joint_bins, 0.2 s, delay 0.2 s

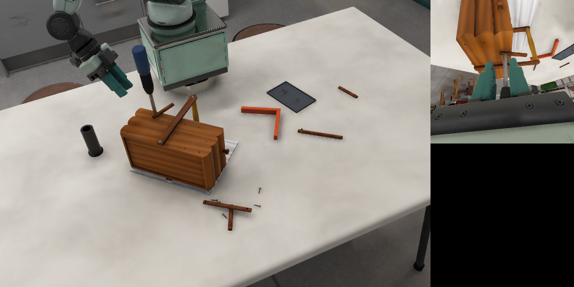R joints 44 27 -18 125 50 56 -150, 276 -266 244, 36 42 -83, -76 65 0, 24. Camera 1240 -337 920, -67 22 -70, 39 92 -8

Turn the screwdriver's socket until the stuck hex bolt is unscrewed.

132 140 137 130 143 126 113 66
